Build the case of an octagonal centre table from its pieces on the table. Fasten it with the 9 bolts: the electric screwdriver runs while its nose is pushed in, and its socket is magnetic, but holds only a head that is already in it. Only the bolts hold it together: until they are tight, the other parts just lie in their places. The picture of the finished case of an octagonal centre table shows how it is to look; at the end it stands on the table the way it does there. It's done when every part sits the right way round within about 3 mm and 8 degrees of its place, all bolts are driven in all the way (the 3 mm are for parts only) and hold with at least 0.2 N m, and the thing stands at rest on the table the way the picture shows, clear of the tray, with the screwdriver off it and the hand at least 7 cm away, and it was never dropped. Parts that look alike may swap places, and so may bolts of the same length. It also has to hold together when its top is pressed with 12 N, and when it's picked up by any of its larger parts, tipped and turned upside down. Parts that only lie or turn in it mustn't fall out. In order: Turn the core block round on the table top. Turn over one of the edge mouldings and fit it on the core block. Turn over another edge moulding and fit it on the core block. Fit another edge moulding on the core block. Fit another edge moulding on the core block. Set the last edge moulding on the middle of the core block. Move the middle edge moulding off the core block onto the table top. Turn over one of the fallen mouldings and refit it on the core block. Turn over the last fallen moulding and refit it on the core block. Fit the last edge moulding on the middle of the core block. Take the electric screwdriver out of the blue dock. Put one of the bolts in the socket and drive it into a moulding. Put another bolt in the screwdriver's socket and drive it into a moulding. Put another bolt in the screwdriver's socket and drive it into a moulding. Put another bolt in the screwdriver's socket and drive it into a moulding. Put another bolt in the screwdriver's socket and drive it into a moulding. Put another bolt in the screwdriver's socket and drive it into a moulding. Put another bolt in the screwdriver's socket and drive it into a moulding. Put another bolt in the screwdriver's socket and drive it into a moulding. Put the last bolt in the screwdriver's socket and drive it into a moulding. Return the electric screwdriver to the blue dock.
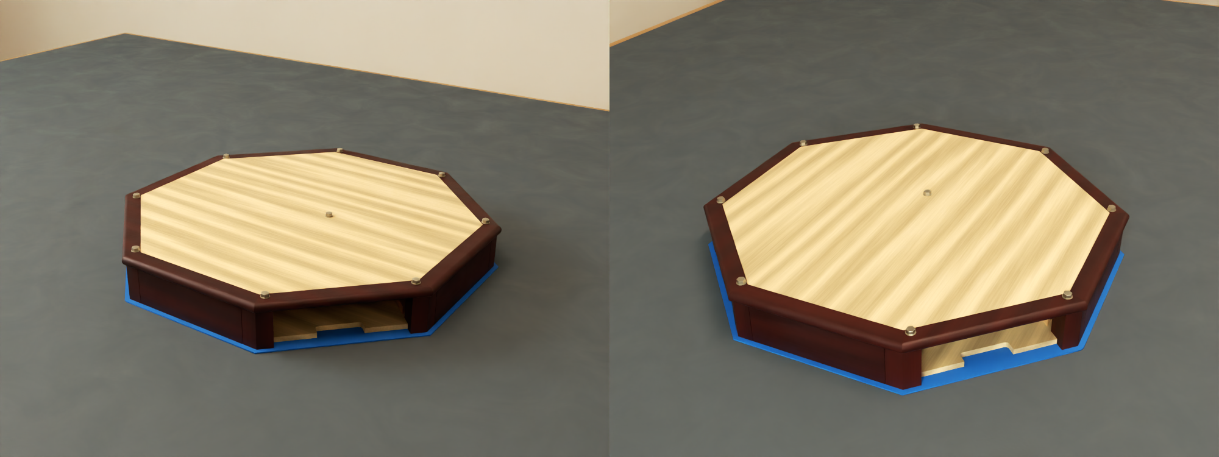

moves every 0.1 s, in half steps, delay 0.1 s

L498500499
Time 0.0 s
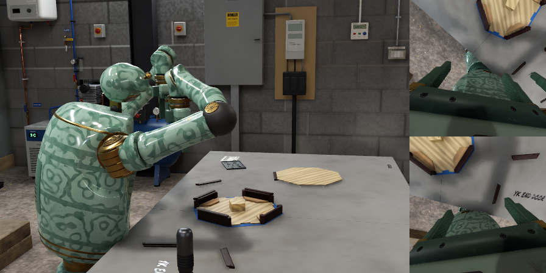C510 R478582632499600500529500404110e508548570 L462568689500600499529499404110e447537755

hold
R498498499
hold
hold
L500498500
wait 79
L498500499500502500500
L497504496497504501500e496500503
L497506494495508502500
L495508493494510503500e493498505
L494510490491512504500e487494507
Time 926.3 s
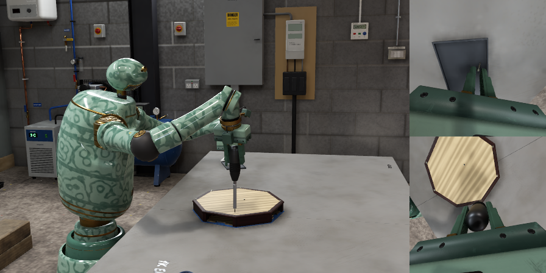C510 R523596642511596524589501454036e454574610 L524651841500600501401500514010e455611850

hold
hold
hold
hold
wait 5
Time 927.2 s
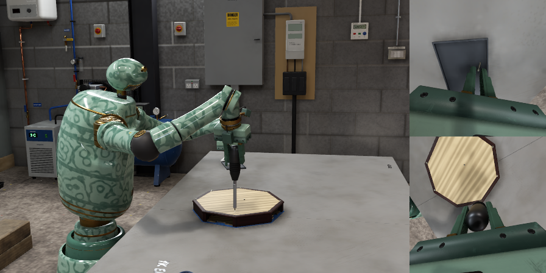C510 R523596642511596524589501454036e454574610 L524651840500600501401500514010e455611850

R499502497
R499506497
R499506497
R498502499
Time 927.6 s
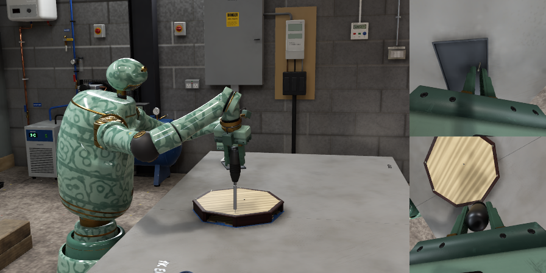C510 R523598642512596524589501454036e453575610 L524651840500600501401500514010e455611850

R497500501
hold
hold
hold
hold
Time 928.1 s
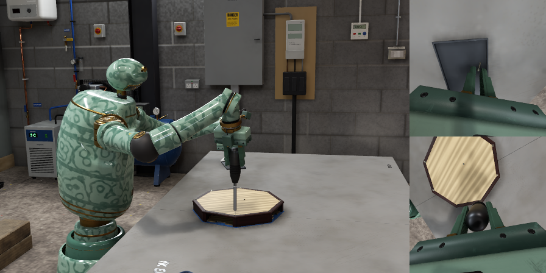C510 R523598642512596524589501454036e453575610 L524651840500600501401500514010e455611850

hold
R498498499
R498500499
R497502501
hold
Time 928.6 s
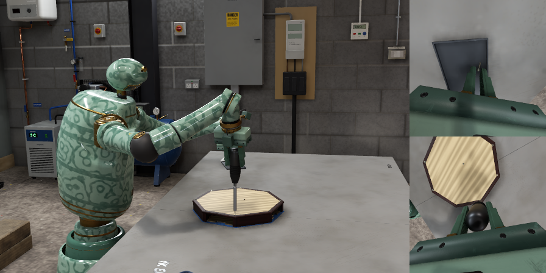C510 R523599642512596524589501454036e453575610 L524651840500600501401500514010e455611850

R498500499
R500502500
R502504501
R500496500
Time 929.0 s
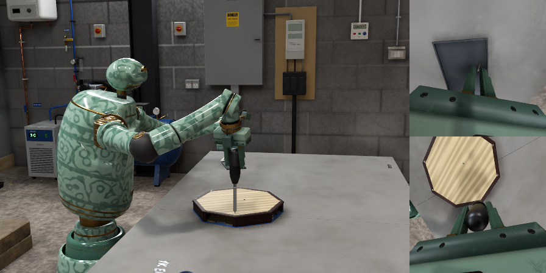C510 R523599642512596524589501454036e453575610 L524651841500600501401500514010e455611850

R500496500
hold
hold
hold
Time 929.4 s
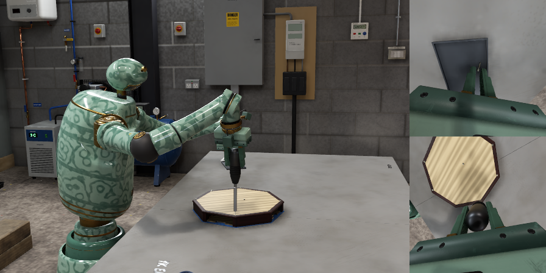C510 R523599642511596524589501454036e453575610 L524651841500600501401500514010e455611850

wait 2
R501496503
R501492503
R499490502
R494494499
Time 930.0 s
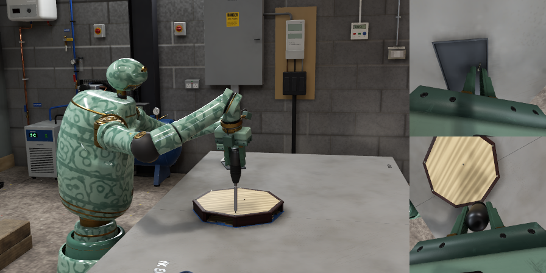C510 R523598642511596524589501454036e454575610 L524651840500600501401500514010e455611850

hold
hold
R498496499
hold
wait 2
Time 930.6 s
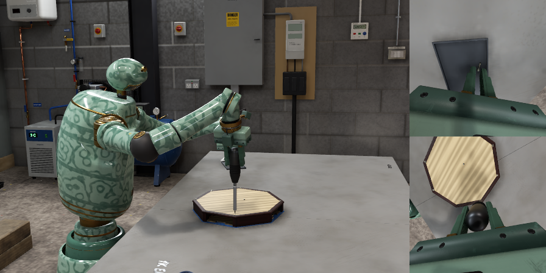C510 R523598642511596524589501454036e453575610 L524651840500600501401500514010e455611850

R497498501
R497500501
R498500499
R498500499
R498500499
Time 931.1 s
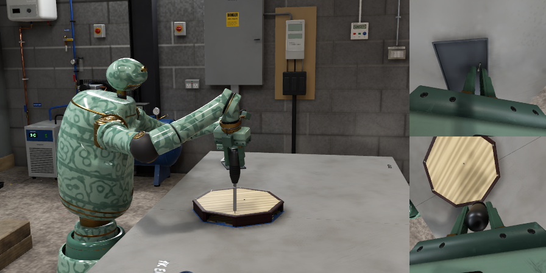C510 R523599642511596524589501454036e453575610 L524651840500600501401500514010e455611850

R497500501
R499502502
R504502502
R504500502
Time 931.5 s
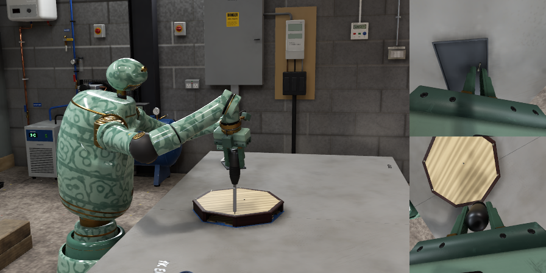C510 R523600642511596524589501454036e453576610 L524651840500600501401500514010e455611850

R502500501
R499502502
R499502502
R499502502
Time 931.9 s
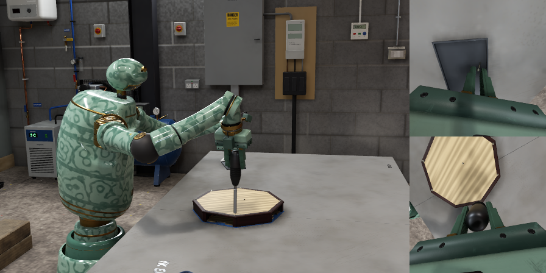C510 R523601642511597524589501454036e453576610 L524651840500600501401500514010e455611850

R499504502
hold
R500496500
hold
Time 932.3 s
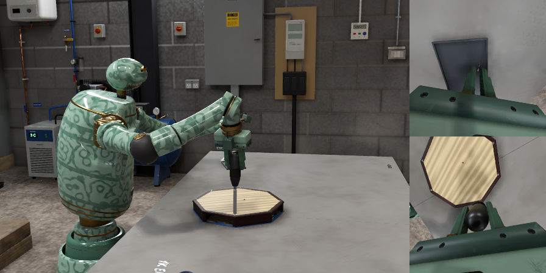C510 R523601642511597523589501454036e453576610 L524651841500600501401500514010e455611850

hold
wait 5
R500498500
R500502500
R500504500
